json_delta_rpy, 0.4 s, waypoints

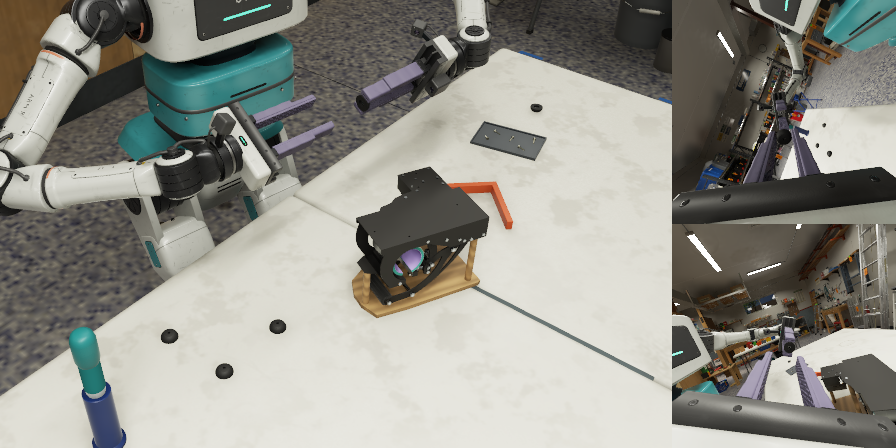R 384 -34 290, 0 100 1, 86 1 -50, 44. L 396 66 290, -1 -100 -7, -51 7 -86, 28. Base. Camera 1258 -737 971, -59 51 -63, 64 77 2

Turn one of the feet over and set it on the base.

{"right": {"position": {"x": -0.2, "y": 0.1, "z": 0.3}}, "left": {"position": {"x": -9.8, "y": -52.7, "z": 1.3}, "rotation": {"roll": -4.2, "pitch": -0.6, "yaw": 0.2}, "grip": 0.20}, "base": {"forward": -0.2, "left": -0.1, "turn_left": 0.0}}
